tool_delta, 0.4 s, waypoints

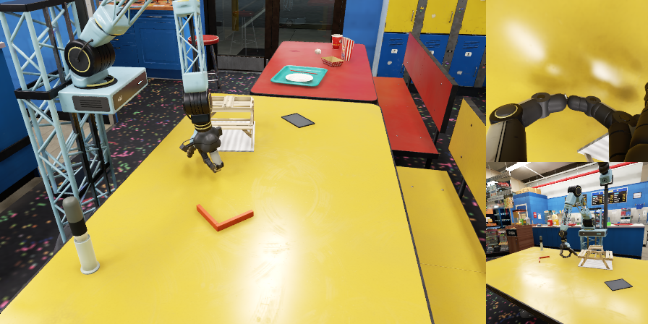R -123 707 1211, 11 98 14, -56 -6 83, 0, tips 0 -13 158, 30 120 160, 0 10 160, -30 120 161. Base. Camera 729, 0 49 87, 100 1 0

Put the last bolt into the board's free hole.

R499500494500500500500t500501499i500499501m500499500r500500501 B500500500
